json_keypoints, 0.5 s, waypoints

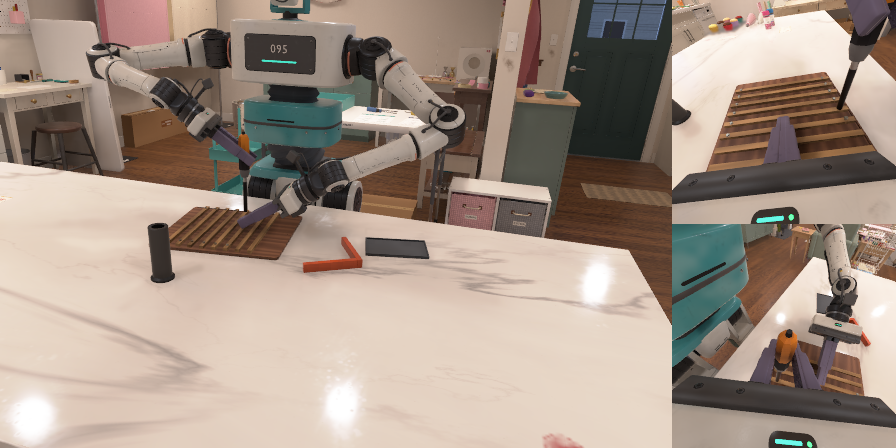R 287 -23 164, -26 74 -62, 94 33 0, 27. L 398 12 31, 13 -84 -53, -99 -15 0, 0. Base. Camera 1454 561 495, -89 -26 -37, -30 95 4
{"right": {"points": [318.4, -111.9, 238.1, 265.1, -30.4, 164.1, 309.3, -15.1, 164.0]}, "left": {"points": [382.3, 112.8, 94.2, 388.2, 10.5, 30.9, 408.0, 13.6, 30.9]}, "base": [0.0, 0.0, 0.000]}

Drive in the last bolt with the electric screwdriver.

{"right": {"points": [315.1, -87.7, 250.2, 274.5, -1.9, 176.1, 293.3, 4.6, 176.0]}, "left": {"points": [381.5, 113.8, 92.5, 387.0, 11.8, 28.7, 406.8, 14.9, 28.6]}, "base": [-0.4, 0.0, 0.000]}
